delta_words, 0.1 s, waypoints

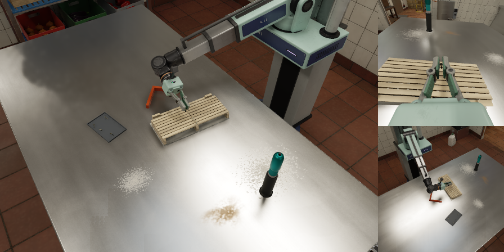R -18 885 889, 48 21 -85, -85 -12 -51, 6. Base. Camera 987, 0 75 66, 100 0 0

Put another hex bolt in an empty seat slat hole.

R right 18 down 15 away 2 tipaway 1 cw 2 tipright 8 close 6 B500501500
